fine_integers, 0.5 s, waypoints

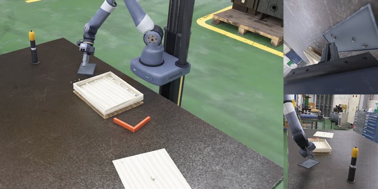R 413 -232 44, 49 37 -79, -75 -29 -60, 6. Base. Camera 1514 1369 1062, -60 -59 -54, -73 68 5
41301,-23155,4450,-21100,13576,-2927,608,0,0,0

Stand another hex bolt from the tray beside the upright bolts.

43424,-20797,4416,-25800,6890,-4041,352,-3,17,0
